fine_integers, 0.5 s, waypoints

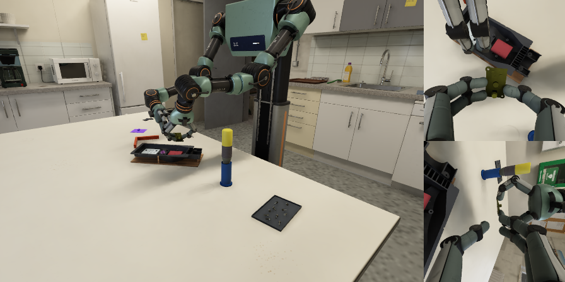R 594 13 927, 15 90 -41, 7 40 91, 15, tips 0 -17 145, 12 16 146, -12 15 146. L 589 84 904, -5 -42 -90, -96 28 -8, 24, tips 0 22 129, 12 -18 131, -12 -19 131. Base. Camera 1036 856 1221, -59 -73 -35, -78 63 0
59447,1269,92674,2239,25536,16567,1544,0,-1705,14539,1151,1555,14611,-1152,1543,14632,58876,8391,90413,16665,-22575,4627,2372,0,2224,12949,1151,-1842,13081,-1151,-1873,13067,0,0,0

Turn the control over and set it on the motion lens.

59418,1280,92695,2233,25537,16567,1585,0,-1699,14547,1152,1587,14622,-1151,1575,14644,60567,6663,90759,17866,-21311,3924,2109,0,2094,12865,1152,-1698,13031,-1152,-1736,13040,1,-4,-1
